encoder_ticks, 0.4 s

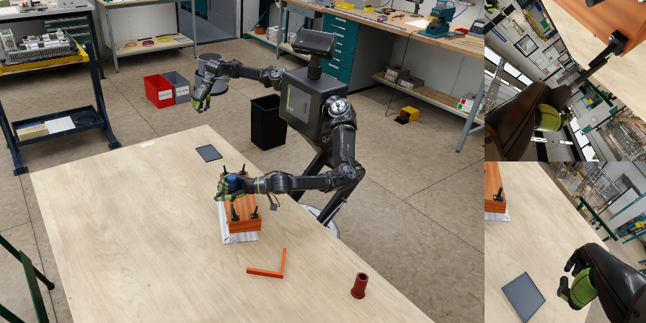R joints 62 75 -42 120 80 -76 22, 443 -303 252, 0 0 -100, 94 33 0, 2, tips 18 35 107, 18 59 108, 6 43 74, -10 40 66, -21 39 60. L joints 51 46 -35 73 -73 36 40, 705 308 254, 99 0 -13, 1 99 12, 0, tips 16 -43 124, 17 -52 123, 6 -42 77, -10 -38 74, -23 -36 71. Torso joints 377. Base. Camera 1196 1208 1103, -45 -69 -56, -84 54 2
2748,2898,1567,3410,2953,1179,2299,2,18,35,107,18,59,108,6,43,74,-10,40,66,-21,39,60,2632,2576,1655,2879,1219,2463,2503,0,16,-43,124,17,-52,123,6,-42,77,-10,-38,74,-23,-36,71,377,0,0,2048

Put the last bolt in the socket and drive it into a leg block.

2748,2898,1566,3410,2953,1179,2299,2,18,35,107,18,59,108,6,43,74,-10,40,66,-21,39,60,2634,2576,1653,2877,1218,2465,2506,0,18,-57,118,19,-41,117,6,-42,73,-10,-41,66,-21,-39,60,377,0,0,2048
